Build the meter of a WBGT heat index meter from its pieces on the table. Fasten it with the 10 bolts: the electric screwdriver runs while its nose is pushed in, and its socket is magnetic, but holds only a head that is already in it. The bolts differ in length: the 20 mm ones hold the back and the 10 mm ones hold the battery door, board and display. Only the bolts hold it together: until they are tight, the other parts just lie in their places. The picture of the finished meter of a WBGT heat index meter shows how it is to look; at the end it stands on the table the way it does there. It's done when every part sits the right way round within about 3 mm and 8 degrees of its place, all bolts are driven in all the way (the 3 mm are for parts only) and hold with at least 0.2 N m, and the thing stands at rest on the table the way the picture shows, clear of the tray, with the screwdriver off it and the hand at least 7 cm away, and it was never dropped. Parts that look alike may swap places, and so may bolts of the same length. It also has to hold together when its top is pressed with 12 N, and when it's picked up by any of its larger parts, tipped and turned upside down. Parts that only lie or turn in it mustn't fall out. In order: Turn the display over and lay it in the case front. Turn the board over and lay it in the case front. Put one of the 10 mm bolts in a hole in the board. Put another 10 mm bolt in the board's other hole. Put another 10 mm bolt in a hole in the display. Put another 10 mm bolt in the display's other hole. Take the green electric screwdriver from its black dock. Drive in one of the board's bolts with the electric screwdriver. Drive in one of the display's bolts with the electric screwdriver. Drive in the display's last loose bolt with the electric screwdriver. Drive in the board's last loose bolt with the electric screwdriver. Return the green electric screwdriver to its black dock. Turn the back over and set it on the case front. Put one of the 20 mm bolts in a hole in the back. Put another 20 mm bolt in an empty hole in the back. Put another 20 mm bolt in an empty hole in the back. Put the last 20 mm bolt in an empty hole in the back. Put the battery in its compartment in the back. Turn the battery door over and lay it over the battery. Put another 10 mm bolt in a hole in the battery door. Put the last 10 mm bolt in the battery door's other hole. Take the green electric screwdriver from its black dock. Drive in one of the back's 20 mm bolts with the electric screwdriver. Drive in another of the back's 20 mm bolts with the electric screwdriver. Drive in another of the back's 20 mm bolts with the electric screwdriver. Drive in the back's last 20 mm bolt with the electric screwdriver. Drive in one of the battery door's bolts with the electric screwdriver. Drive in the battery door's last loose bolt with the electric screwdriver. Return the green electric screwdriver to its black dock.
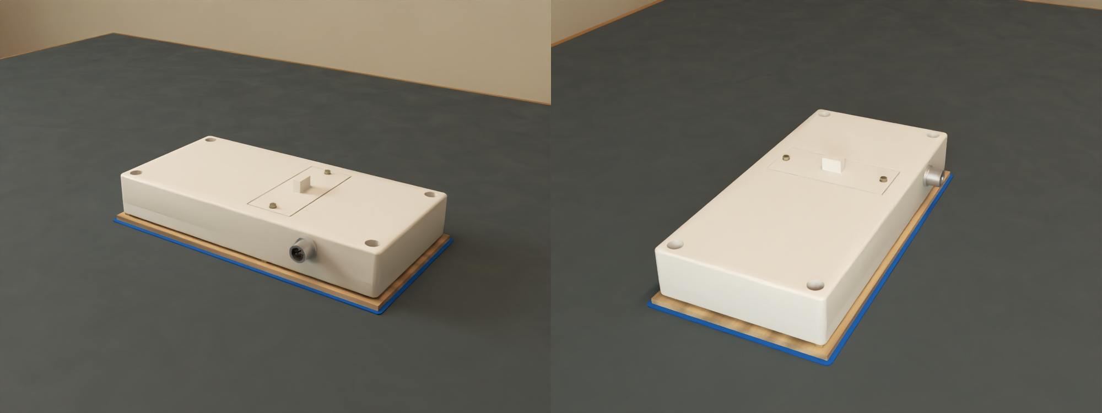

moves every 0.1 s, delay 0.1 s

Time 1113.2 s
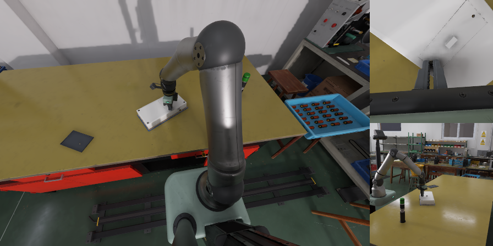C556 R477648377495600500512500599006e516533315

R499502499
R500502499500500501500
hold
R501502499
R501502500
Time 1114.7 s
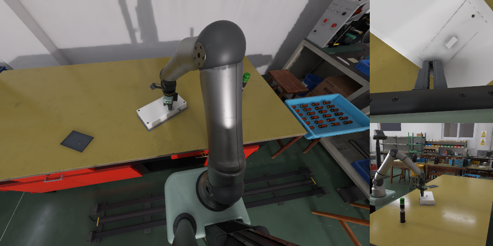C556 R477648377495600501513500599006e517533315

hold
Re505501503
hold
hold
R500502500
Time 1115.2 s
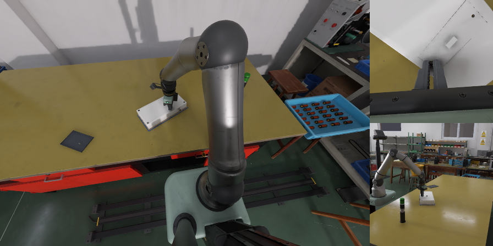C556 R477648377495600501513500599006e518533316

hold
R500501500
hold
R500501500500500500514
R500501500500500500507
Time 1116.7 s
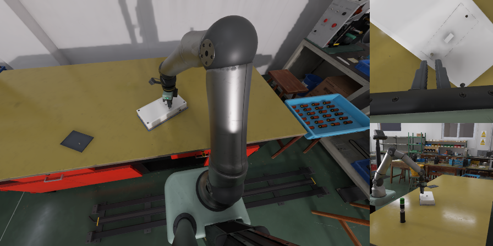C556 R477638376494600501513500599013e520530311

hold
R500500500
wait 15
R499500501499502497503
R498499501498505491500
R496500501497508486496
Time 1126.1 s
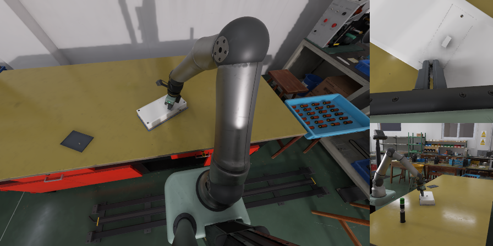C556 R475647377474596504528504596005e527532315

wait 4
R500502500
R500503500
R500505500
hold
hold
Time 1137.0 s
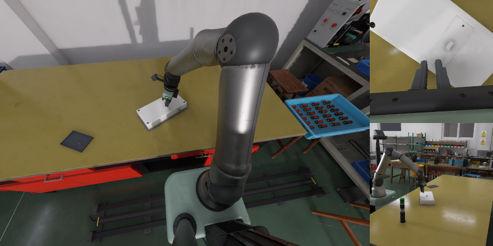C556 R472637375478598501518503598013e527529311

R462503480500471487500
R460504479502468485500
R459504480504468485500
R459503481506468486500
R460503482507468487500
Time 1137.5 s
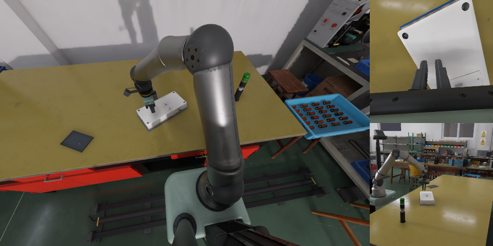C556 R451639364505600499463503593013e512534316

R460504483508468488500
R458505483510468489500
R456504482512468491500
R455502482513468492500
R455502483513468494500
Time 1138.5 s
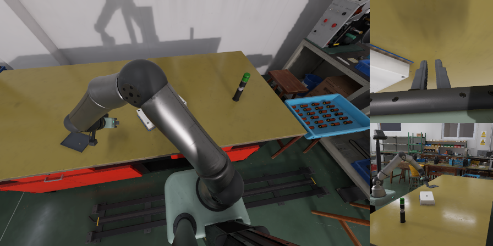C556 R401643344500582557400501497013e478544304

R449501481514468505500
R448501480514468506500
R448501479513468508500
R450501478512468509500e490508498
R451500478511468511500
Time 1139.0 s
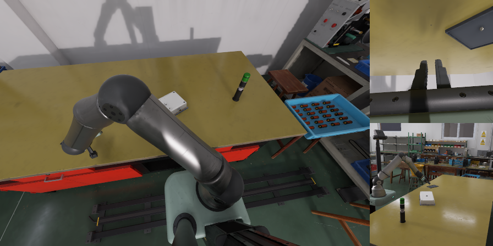C556 R373644333454563563420501440013e470547296

R454504478509469511500
R461512480506474510500
R472519486503481508500
R486524494501490505500
R497524499
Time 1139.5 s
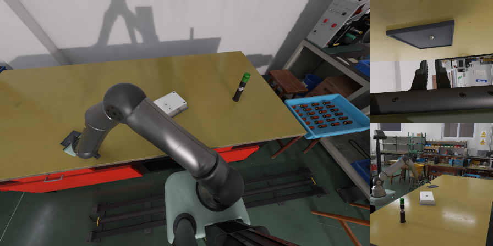C556 R353650322420545540455500411013e464558303

R501519501
R501512502
hold
hold
R501500500
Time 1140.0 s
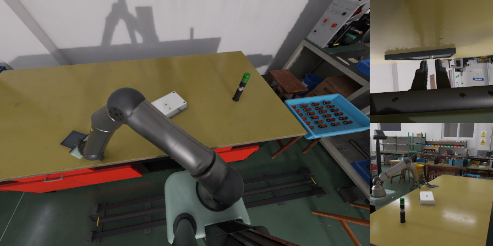C556 R353657322419544539456500410013e461565307

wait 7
R500501500
R500503500
R500504499
R500504499
R501504499
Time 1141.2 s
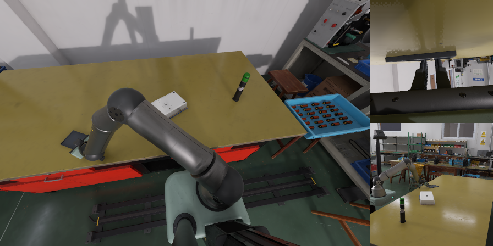C556 R353658322419544539456500410013e461565307

R501503500
R500503500
R500504499
R501505499
R501505499
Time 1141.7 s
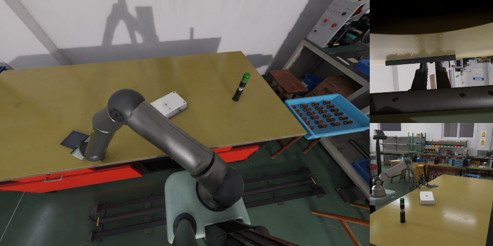C556 R353659322419544540456500410013e460566308

hold
hold
R500504500
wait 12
R500504500500500499487
hold
hold
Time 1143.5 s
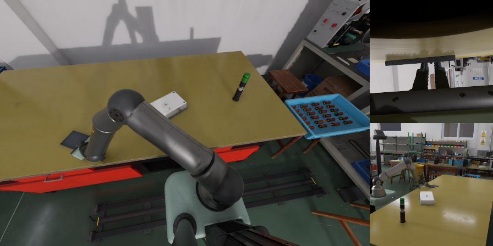C556 R353659322419543540456500410006e460566308

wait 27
R501500499
R501493499
R503482501499501499500
R509472506498505497500
R519473514497511495500
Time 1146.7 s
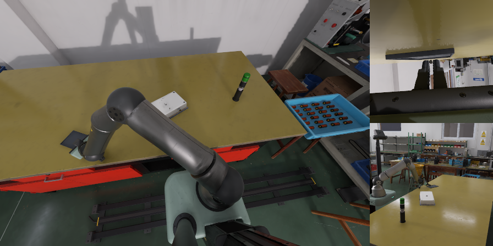C556 R354655322420544540455500411006e462563306

R532483523495518492500
R541493531493523490500
R545496532492525490500
R545496531491526491500
R546495529490526492500
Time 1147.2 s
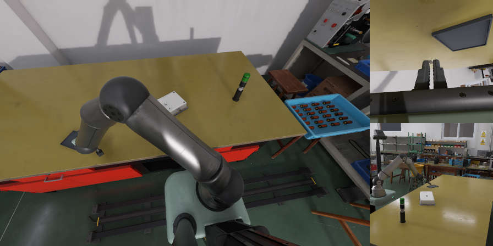C556 R371647334444559558428499431006e469549297

R546495529489525493500
R545496529488525494500
R544496529487525495500
R544495528487525496500
R543494528487525497500
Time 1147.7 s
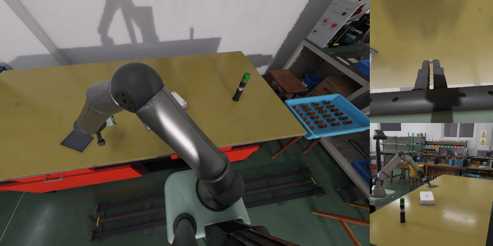C556 R395644350481577561404498471006e478543301

R543495527487525498500
R543495526487525499500
R542494526487525501500
R540493526487525503500
R540493526488525504500
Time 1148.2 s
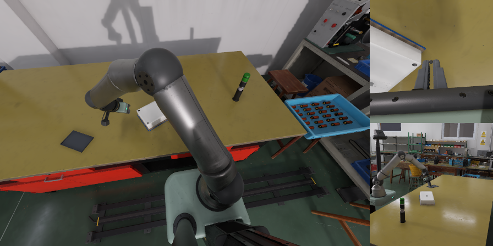C556 R420640366508591540403499523006e490542313

R540494527488525504500
R539495527489524505500
R538495526489524507500
R538494526490525508500
R538493527491525509500
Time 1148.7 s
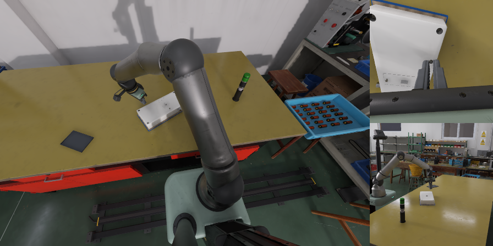C556 R440637379511598516421499562006e500542320

R538494526492524510500
R536497525493523510500
R530506522495520509500
R521514517497514506500
R510520509498507503500
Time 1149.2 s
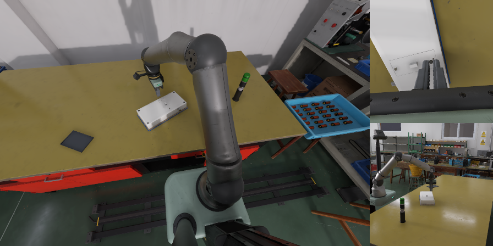C556 R459635394496600500456498590006e514542327

R502521503
R500518500
R500512499
hold
R500501500
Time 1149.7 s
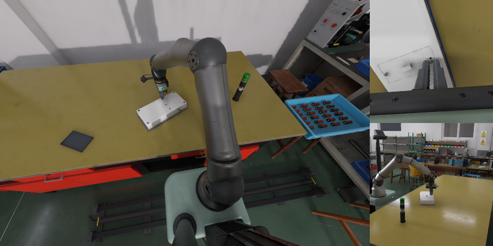C556 R462645396494600499461499592006e515546331

hold
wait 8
R499501500
R499502500
hold
hold
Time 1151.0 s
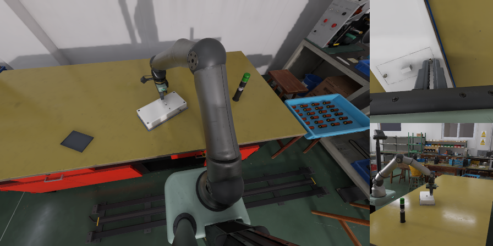C556 R462645396494600499461499592006e514546332

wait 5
R500501499
R499503499
R499504500
R500504500
R500504500
R500504500
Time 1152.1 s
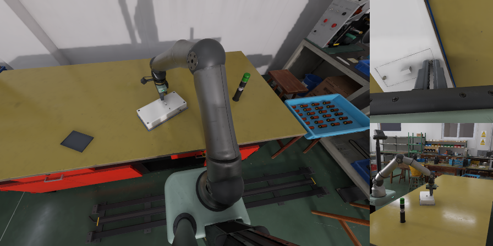C556 R462647396494600499461499592006e514547332

R500504499
R499505499
hold
hold
R499504499
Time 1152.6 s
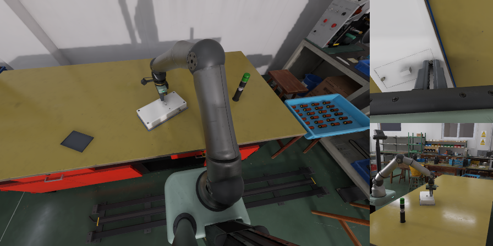C556 R461648396494600499461499592006e514547333

hold
hold
hold
hold
hold
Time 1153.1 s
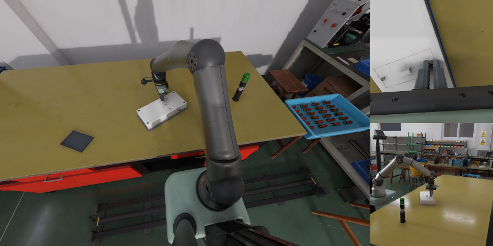C556 R461648396494600499461499592006e514547332

hold
hold
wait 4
R499503500
hold
R498502500
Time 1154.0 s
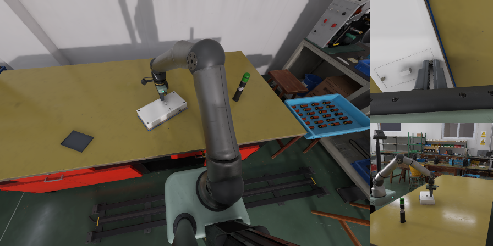C556 R462648396494600499461499592006e514547333

hold
R498502499
R498502498
R499502498
hold
R500503498
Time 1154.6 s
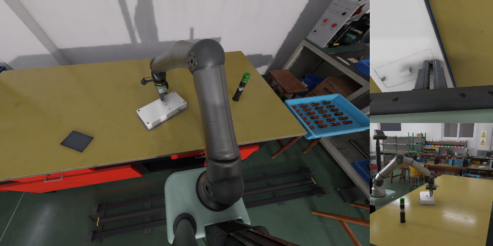C556 R462648396494600499462498592006e514547332

R500503499
hold
R500502500
R499502500
R499503500
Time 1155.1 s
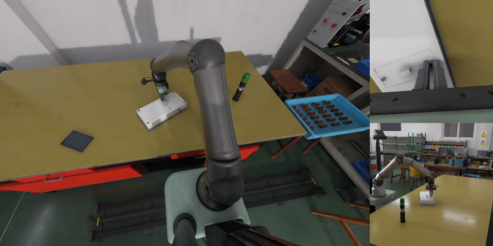C556 R462648396494600499461499592006e514547332

hold
R499502499
hold
hold
hold
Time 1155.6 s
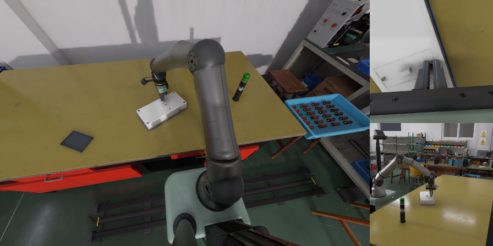C556 R462648396494600499462499592006e514547332

hold
hold
hold
Re504502503
hold
hold
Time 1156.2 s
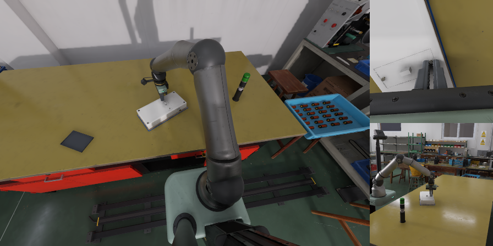C556 R462648396494600499461499592006e515547333

hold
hold
hold
R499502500500500500515
R499502500500500500507
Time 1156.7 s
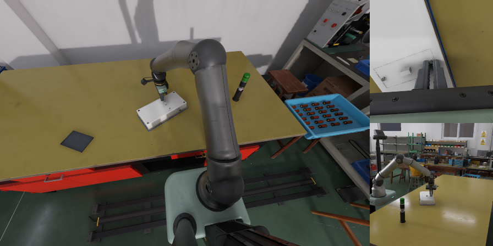C556 R462648396494600499461499592006e515547333

hold
hold
hold
R500497500
R501494499
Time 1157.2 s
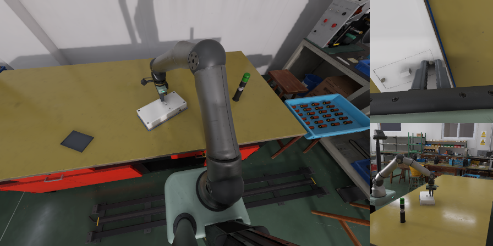C556 R461648396494600499461499592013e515548333

R500489499
R499485499
R500482500
R501480500
R500485500
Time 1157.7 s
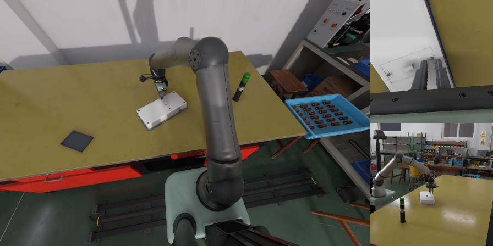C556 R461642395494600499461498592013e516545331

R500494500
R500500500
hold
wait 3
R500500500
hold
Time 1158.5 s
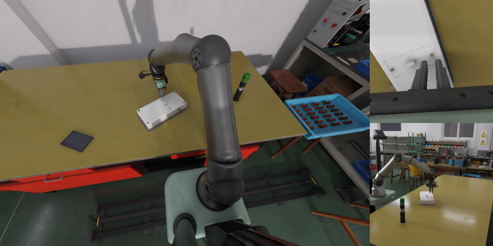C556 R461638395494600499461499592013e516544329

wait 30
R500500500500500500540
R507498501500503500540
R517495502500507500534
R529490504499512500500
R539486505499516499500
R546485505499518499500
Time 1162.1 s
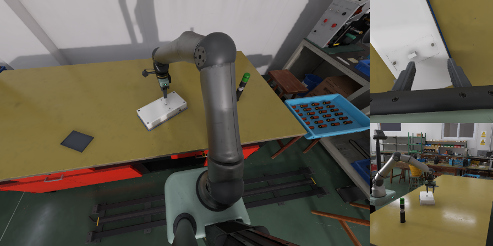C556 R469635396494600499471499596056e519541328

R549484504499519499500
R549483504499519500500
R549483504499519499500
R548483505499520499500
R547484506499520499500
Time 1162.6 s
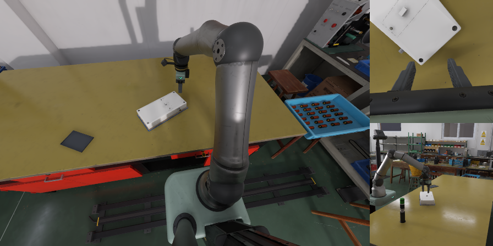C556 R498626399495600500511501599056e530534319

R547484507499519499500
R546486508499519499500
R547485508499519499500
R548484506499519499500
R548484506500519499500
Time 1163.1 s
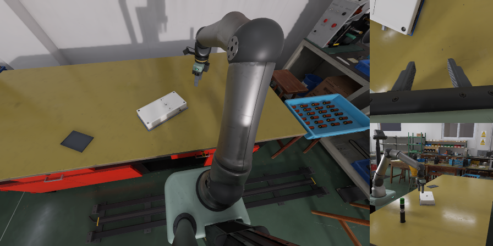C556 R524617403496600499546502589056e536532317

R548484505500519499500
R548484505500519499500
R548485506499520500500
R548486506499520500500
R549486505500519499500
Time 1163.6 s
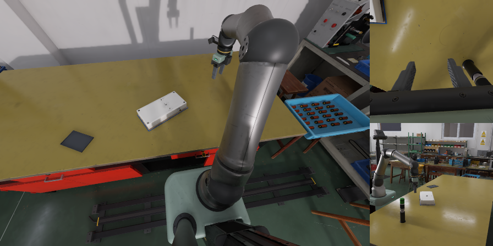C556 R548609406497600500573502568056e542533317

R549485505500519499500
R549485506500519499500
R549485506500519499500
R548485505500520499500
R543494504500517499500
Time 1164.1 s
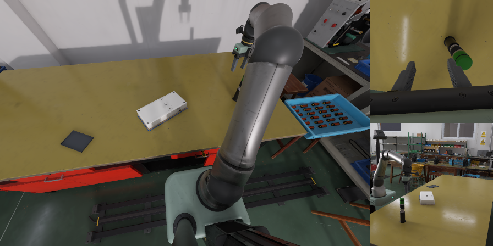C556 R578600409499600501594501534056e551539323

R534507503500514500500
R522517502500509500500
R510522501500504500500
R502517500
hold
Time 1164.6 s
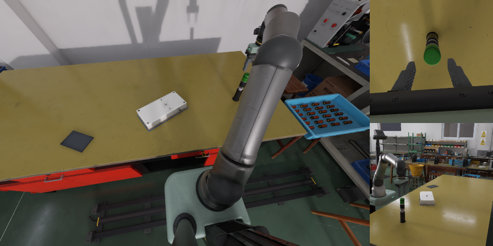C556 R591605410499600501599501516056e556543326

R500501500
hold
hold
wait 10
R500506500
R500515500499500499500
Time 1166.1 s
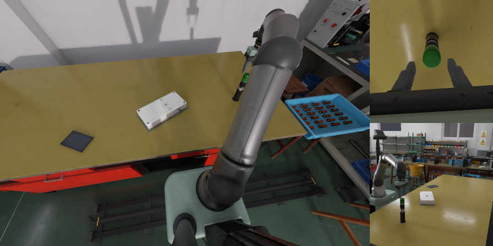C556 R591607410499600501599501516056e556543326

R500521501
R500524501
R500526501
R499527500
R499525500
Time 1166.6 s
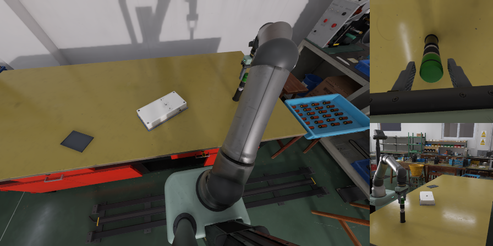C556 R591619411500600500599500516056e556545328

R500523500
R500519500
R500513500
R500507500
hold
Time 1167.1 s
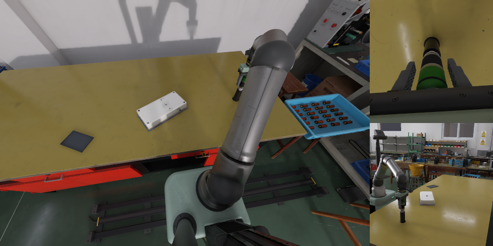C556 R591630411500600500599500516056e557547330

hold
R500499500500500500460
R500500500500500500460
R500500500500500500460
hold
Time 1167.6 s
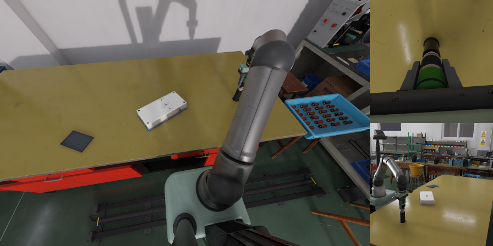C556 R591630411500600500599500516037e557547330

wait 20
R499499500
R499491500
R499480499
R500469500
R501466500
R501465500
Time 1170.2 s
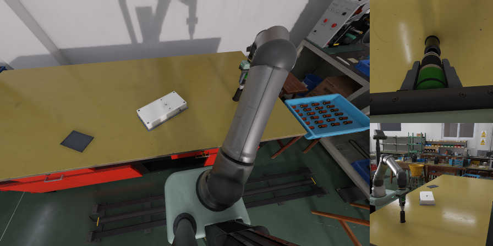C556 R591623411500600500599500516037e556545329

R500467499
R500467499
R499467499
R489473498500498500500
R476482496500496500500
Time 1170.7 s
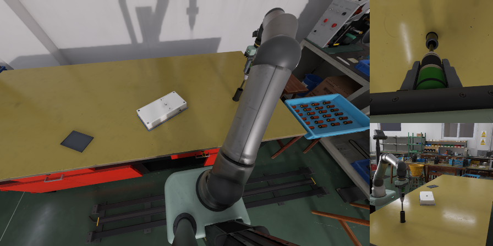C556 R591604410500600500599500516037e555543326

R462492493500494500500
R454500491500493500500
R450505490500492500500
R450505489500492500500
R451504489500492500500
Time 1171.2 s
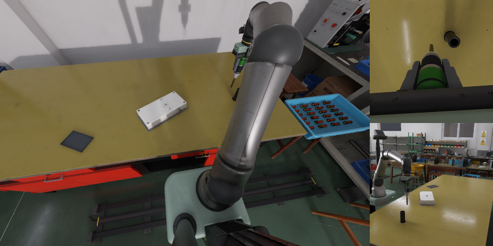C556 R570601406500600500596500527037e546535319

R452504490500492500500
R452504490500492500500
R452504489500492500500
R453503489500492500500
R453502490499492500500
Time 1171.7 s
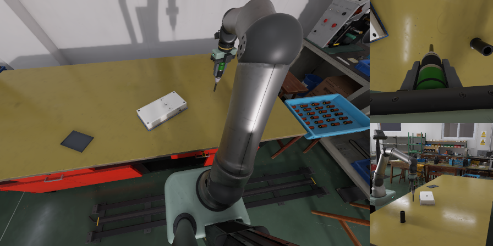C556 R544604401500600500591499541037e537529311

R453503490499493500500
R451504489500492501500
R450505489500492501500
R451506490500492500500
R454507491500493500500
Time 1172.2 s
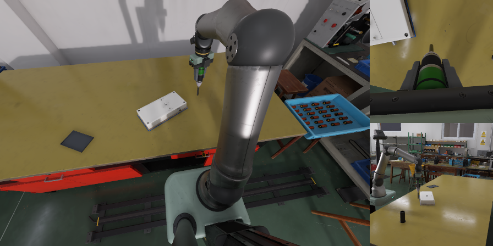C556 R517607395500600500584500555037e530527308

R459508491500494500500
R473513495500496500500
R487517498500497500500
R496512499
hold
